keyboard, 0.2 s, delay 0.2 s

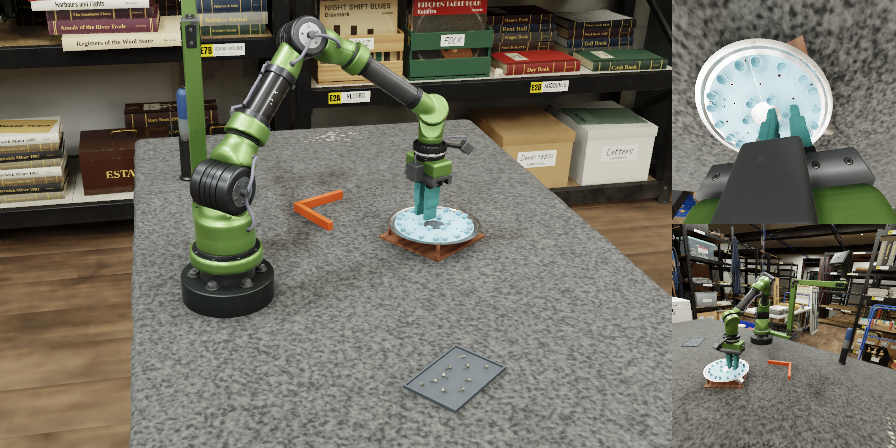R 195 717 1582, -1 100 0, -56 0 83, 19. Camera 1534, 0 43 90, 100 -1 0

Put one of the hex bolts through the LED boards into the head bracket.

> d16 r22 s28 q7 z21
